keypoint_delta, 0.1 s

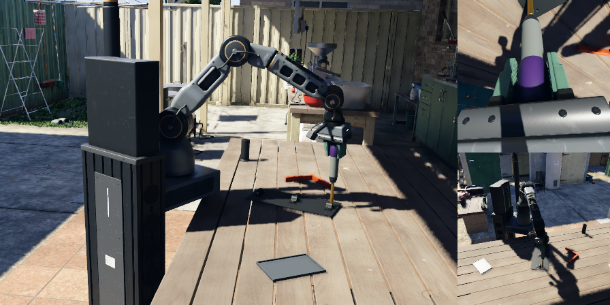R 367 375 1508, 17 98 14, -70 2 72, 35. Base. Camera 571, 1 25 97, 100 -3 0

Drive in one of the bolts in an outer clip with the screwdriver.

R500505500476500525524499476 B500500500
